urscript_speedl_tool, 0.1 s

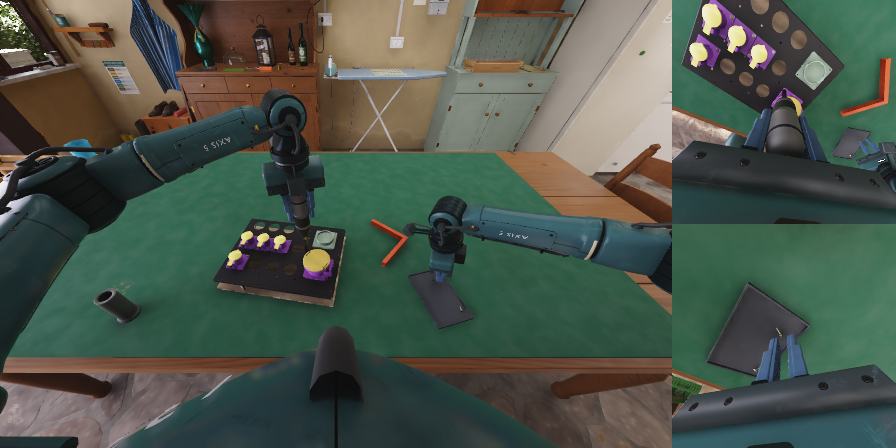R 276 506 331, 23 97 -4, 42 -6 91, 11. L -78 330 375, 3 100 -3, 97 -2 26, 35. Base. Head 0 44. Camera 539, 0 70 72, 100 0 0

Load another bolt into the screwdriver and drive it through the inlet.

speedl(in_tool([0.006, -0.009, -0.003, 0.03, 0.04, 1.11]), a=5) # right
rq_move(224) # right
speedl(in_tool([0.000, 0.000, 0.000, 0.00, 0.00, 0.00]), a=5) # left
rq_move(196) # left
set_base([0.000, 0.000, 0.00])
set_head([0.00, 0.00])
